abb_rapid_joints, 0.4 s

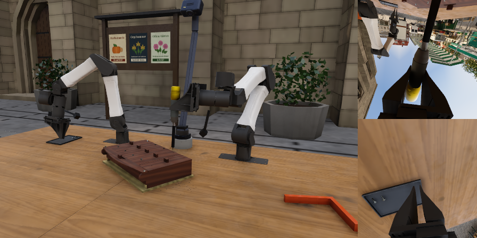R joints -68 8 116 49 80 21, 206 -548 39, 21 -6 -98, 98 3 21, 12. L joints 20 -37 153 -31 35 1, 277 72 231, 26 -96 5, 96 26 5, 29. Camera 1119 433 368, -91 -37 -19, -38 93 1
T_ROB_R: MoveAbsJ [-68.3,7.6,115.9,48.7,80.2,20.8], vmax, fine, tool0;
T_ROB_R: g_MoveTo 11.9;
T_ROB_L: MoveAbsJ [20.1,-37.2,153.4,-30.9,35.2,0.8], vmax, fine, tool0;
T_ROB_L: g_MoveTo 29.0;

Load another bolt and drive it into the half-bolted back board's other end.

T_ROB_R: MoveAbsJ [-77.4,7.2,114.5,51.5,88.0,8.7], vmax, fine, tool0;
T_ROB_R: g_MoveTo 12.2;
T_ROB_L: MoveAbsJ [20.0,-37.2,153.4,-30.9,35.2,0.8], vmax, fine, tool0;
T_ROB_L: g_MoveTo 24.3;
